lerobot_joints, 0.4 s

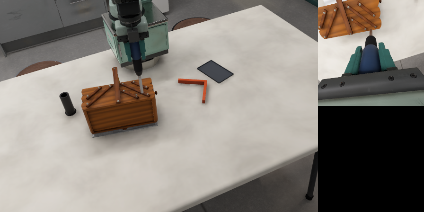R joints 8 19 -6 104 2 57 -2, 439 -131 345, 1 0 -100, 22 98 0, 34. Camera 1240 -337 920, -67 22 -70, 39 92 -8
{"j1.pos": 8.5, "j2.pos": 19.4, "j3.pos": -5.6, "j4.pos": 103.5, "j5.pos": 2.2, "j6.pos": 56.9, "j7.pos": -2.2, "grip.pos": 37}

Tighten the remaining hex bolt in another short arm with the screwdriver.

{"j1.pos": 10.7, "j2.pos": 20.5, "j3.pos": -6.2, "j4.pos": 102.8, "j5.pos": 2.5, "j6.pos": 56.5, "j7.pos": -5.1, "grip.pos": 1}
